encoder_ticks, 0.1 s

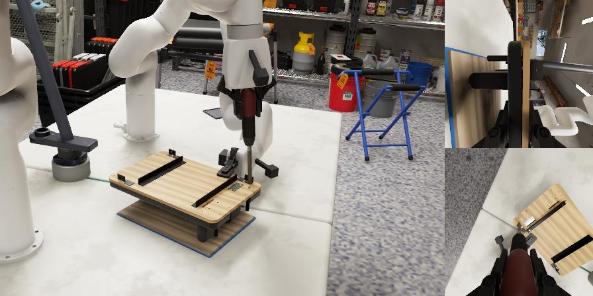R joints 14 3 21 106 -7 67 98, 489 -51 284, 12 -3 -99, -86 -50 -9, 33. L joints 9 39 7 123 94 82 -72, 444 -23 83, -13 -99 -3, -1 -3 100, 24. Camera 670 -1010 610, -22 89 -40, 96 26 5
2211,2082,2292,3251,1969,2811,3164,33,2150,2493,2125,3442,3121,2982,1226,24

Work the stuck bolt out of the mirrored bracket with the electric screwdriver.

2207,2042,2290,3307,1980,2769,3164,0,2154,2493,2122,3443,3120,2969,1228,0
